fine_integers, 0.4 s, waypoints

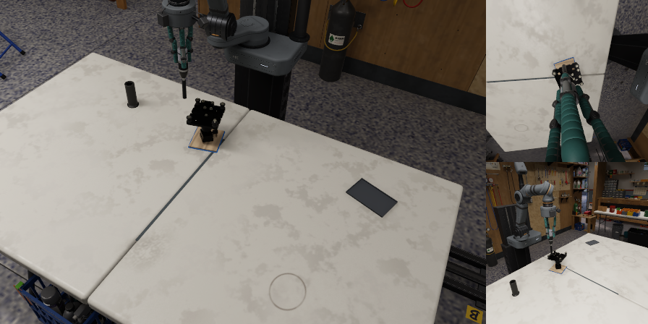R 518 -45 336, 0 0 -100, -79 -62 0, 33. Base. Camera 1547 648 1098, -65 -29 -71, -44 90 4
51752,-4503,33600,-28252,13739,4,3259,0,0,0

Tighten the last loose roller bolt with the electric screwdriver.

53323,4375,33848,-28247,13700,20,0,-2,-13,-2
